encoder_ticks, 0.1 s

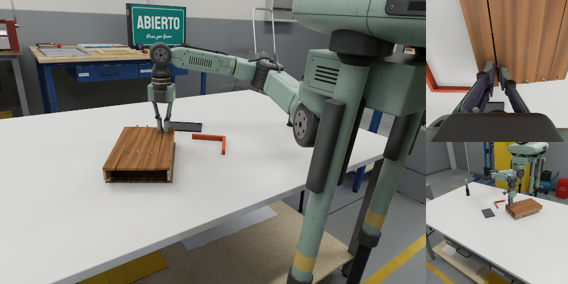R joints 27 96 -81 94 97 -100 -75, 723 183 85, -1 -2 -100, 60 80 -3, 11. Torso joints 570. Base. Camera -174 598 460, 75 -53 -40, -56 -83 5
2350,3144,1126,3114,3155,912,1198,11,570,0,0,2048

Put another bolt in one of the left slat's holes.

2350,3144,1126,3114,3155,912,1198,11,570,0,0,2048
